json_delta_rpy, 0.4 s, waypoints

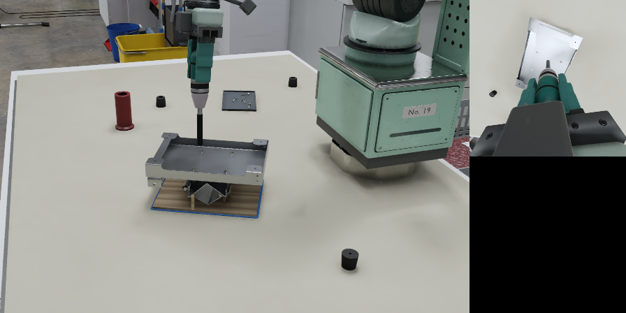R 413 1 244, 11 16 -98, 9 -98 -15, 35. Camera 674 1009 591, -28 -85 -45, -95 31 2

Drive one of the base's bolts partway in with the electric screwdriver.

{"arm": {"position": {"x": -27.0, "y": -51.2, "z": -20.0}, "rotation": {"roll": 7.7, "pitch": -4.8, "yaw": -4.7}, "grip": 0.00}}
